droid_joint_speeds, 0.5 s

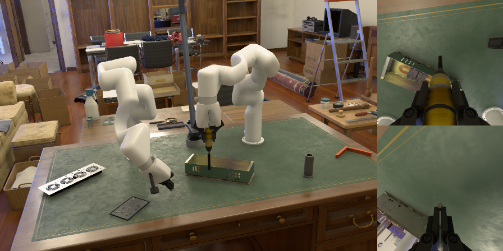R joints -22 21 20 123 35 53 -5, 514 -243 72, -12 57 -81, -42 -77 -48, 2. L joints 4 31 52 80 -24 80 49, 502 -59 263, 0 0 -100, -12 -99 0, 33. Camera 1867 -446 856, -91 20 -36, 24 97 -5

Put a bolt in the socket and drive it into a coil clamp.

[-0.28, 0.27, 0.36, -0.12, 0.10, 0.13, -1.50, 1.00, 0.00, 0.00, 0.00, 0.00, 0.00, 0.00, 0.00, 1.00]
